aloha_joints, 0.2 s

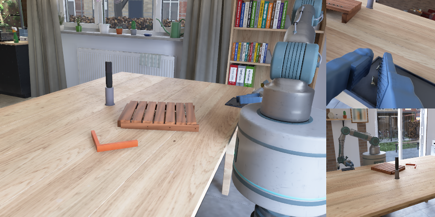R joints 94 61 110 65 84 11, 227 -396 34, 93 31 -18, 31 -95 -5, 12. Torso joints 117. Base. Camera 66 942 405, 37 -87 -32, -92 -40 3
[1.644, 1.071, 1.916, 1.140, 1.460, 0.189, 0.13, 0.117, 0.000, 0.000, 0.000]

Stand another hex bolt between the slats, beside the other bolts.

[1.641, 1.079, 1.899, 1.124, 1.465, 0.197, 0.17, 0.117, 0.000, 0.000, 0.000]
